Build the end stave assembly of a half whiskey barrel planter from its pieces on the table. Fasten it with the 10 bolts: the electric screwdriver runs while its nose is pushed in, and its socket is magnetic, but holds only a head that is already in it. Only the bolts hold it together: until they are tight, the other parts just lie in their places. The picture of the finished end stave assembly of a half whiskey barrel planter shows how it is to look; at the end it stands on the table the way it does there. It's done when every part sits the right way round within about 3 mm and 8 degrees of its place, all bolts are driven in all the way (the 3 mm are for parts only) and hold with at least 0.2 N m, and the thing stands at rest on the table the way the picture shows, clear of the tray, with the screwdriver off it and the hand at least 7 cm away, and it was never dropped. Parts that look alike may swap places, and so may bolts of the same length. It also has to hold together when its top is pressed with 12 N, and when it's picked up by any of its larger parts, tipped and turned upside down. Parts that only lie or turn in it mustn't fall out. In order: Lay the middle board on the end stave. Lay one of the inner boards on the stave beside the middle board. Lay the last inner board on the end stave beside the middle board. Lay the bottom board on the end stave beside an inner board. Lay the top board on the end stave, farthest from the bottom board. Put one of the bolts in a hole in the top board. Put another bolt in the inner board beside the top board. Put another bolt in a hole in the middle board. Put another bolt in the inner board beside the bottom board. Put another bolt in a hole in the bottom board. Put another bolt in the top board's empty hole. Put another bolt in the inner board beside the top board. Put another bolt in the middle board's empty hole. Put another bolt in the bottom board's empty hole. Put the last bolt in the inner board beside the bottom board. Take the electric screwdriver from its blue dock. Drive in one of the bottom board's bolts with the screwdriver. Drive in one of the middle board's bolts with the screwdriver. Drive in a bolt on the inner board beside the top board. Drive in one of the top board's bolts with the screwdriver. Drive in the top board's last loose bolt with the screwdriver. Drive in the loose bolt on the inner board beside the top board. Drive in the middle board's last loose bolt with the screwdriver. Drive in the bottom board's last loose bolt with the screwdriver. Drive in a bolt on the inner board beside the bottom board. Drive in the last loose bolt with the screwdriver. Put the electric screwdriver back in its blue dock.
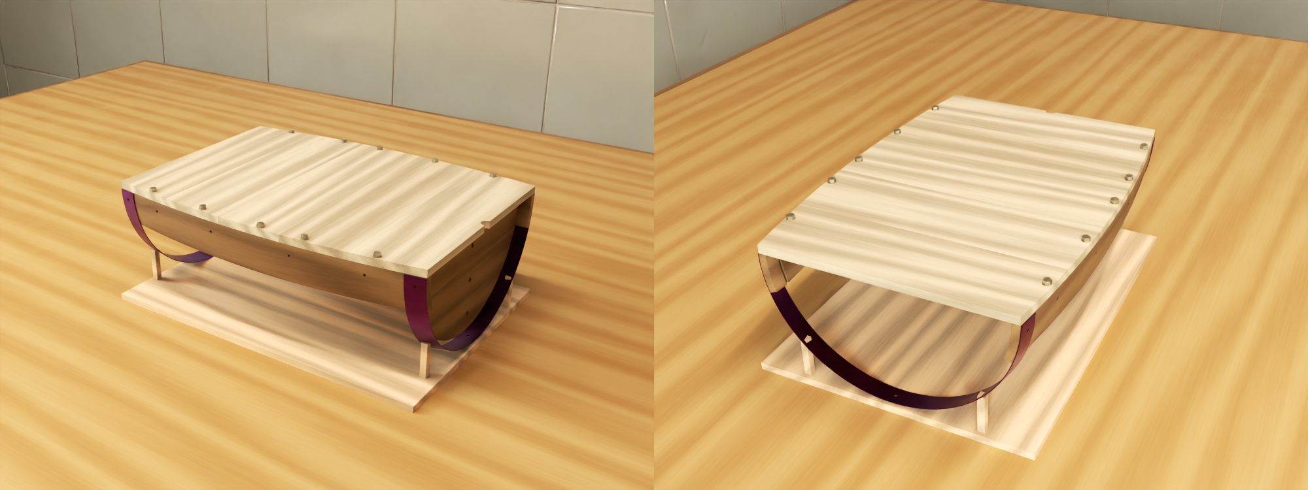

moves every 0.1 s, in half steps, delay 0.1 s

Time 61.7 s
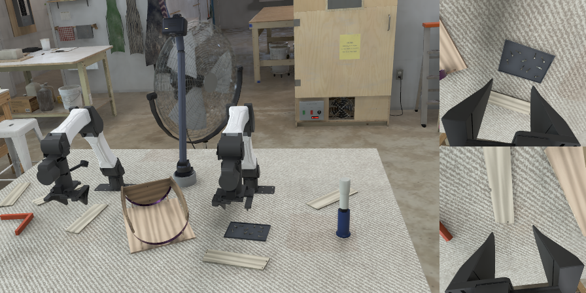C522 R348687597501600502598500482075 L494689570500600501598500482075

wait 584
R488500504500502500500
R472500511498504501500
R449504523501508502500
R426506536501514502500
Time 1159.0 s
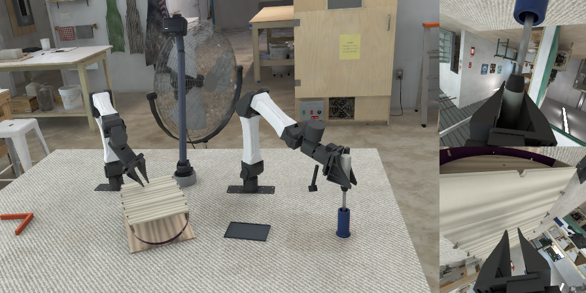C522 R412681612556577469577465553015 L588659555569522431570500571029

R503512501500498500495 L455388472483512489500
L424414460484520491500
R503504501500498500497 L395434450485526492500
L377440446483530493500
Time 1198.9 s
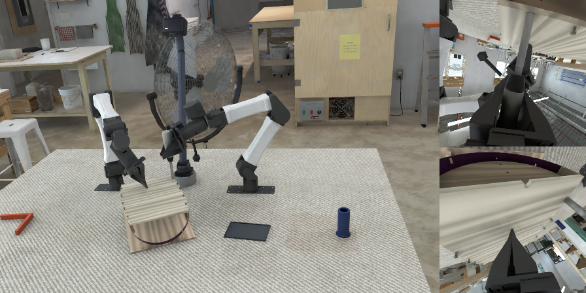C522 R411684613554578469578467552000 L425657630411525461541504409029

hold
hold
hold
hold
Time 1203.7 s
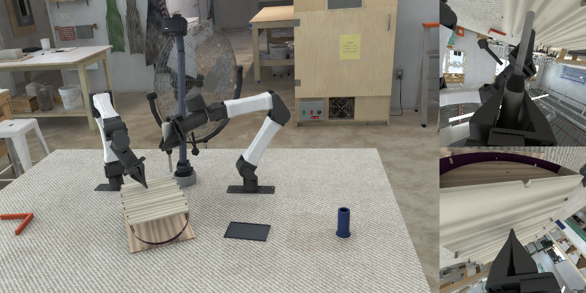C522 R411684613554578469578467552000 L426649627411523459542503409029

L518454420494484515500
L526450409492482515500
L530446409491482516500
L531444415491482516500
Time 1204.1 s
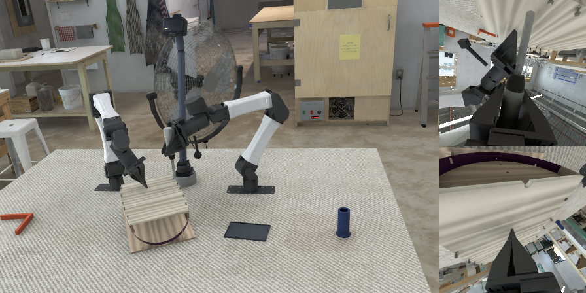C522 R411684613554578469578467552000 L430650615416524452550503414029

L524448430491486516500
L516452450489490517500
L508456468
L500460484
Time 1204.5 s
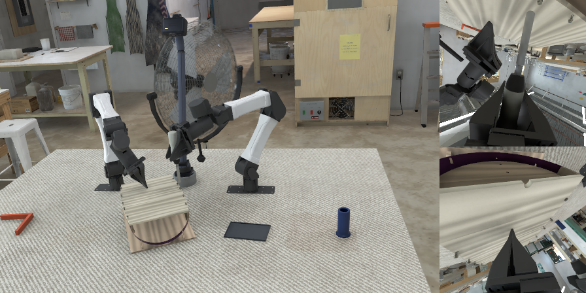C522 R411684613554578469578467552000 L436650604420524445557502418029

L496464493
hold
hold
hold
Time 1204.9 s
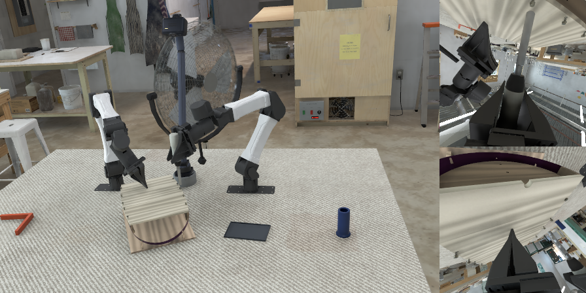C522 R411684613554578469578467552000 L436651603420524444558502418029

hold
hold
hold
hold
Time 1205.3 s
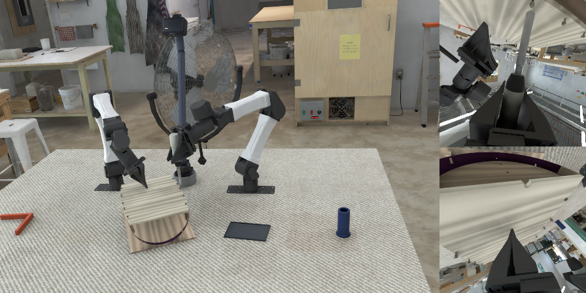C522 R411684613554578469578467552000 L436651603420524444558502418029

hold
hold
hold
hold
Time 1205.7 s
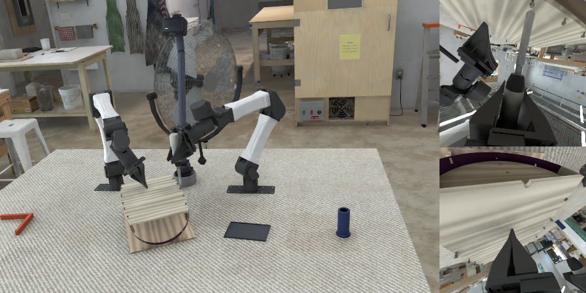C522 R411684613554578469578467552000 L436651603420524444558502418029

hold
hold
hold
hold
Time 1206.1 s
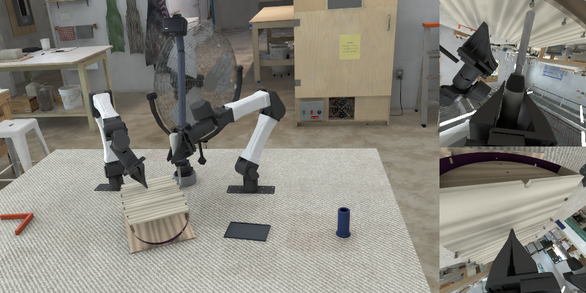C522 R411684613554578469578467552000 L436651603420524444558502418029

hold
hold
hold
hold
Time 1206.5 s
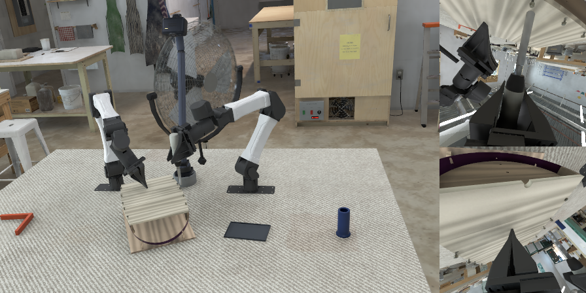C522 R411684613554578469578467552000 L436651603420524444558502418029

hold
hold
hold
hold
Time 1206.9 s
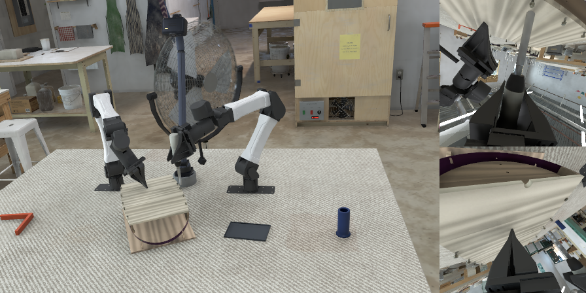C522 R411684613554578469578467552000 L436651603420524444558502418029

hold
hold
hold
hold
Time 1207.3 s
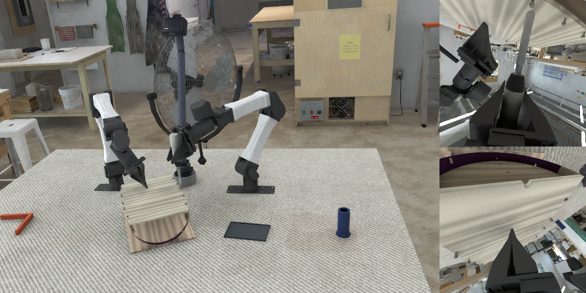C522 R411684613554578469578467552000 L436651603420524444558502418029

hold
hold
hold
hold
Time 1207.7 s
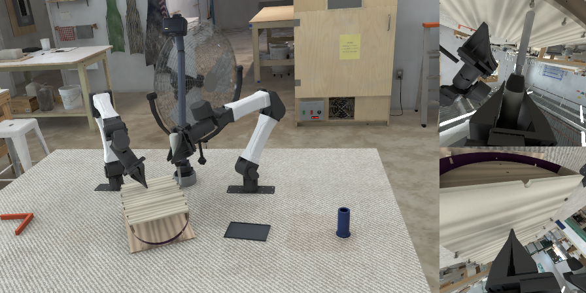C522 R411684613554578469578467552000 L436651603420524444558502418029

hold
hold
hold
hold
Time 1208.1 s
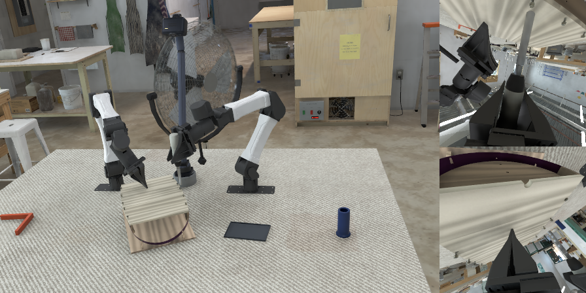C522 R411684613554578469578467552000 L436651603420524444558502418029

hold
hold
hold
hold
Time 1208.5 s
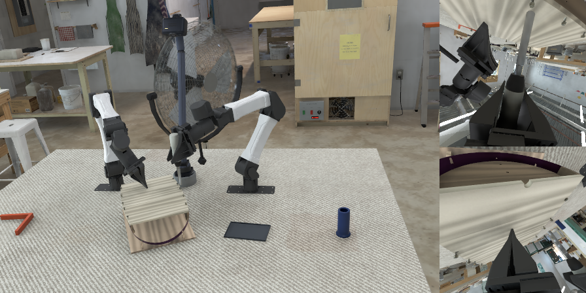C522 R411684613554578469578467552000 L436651603420524444558502418029

hold
hold
hold
hold
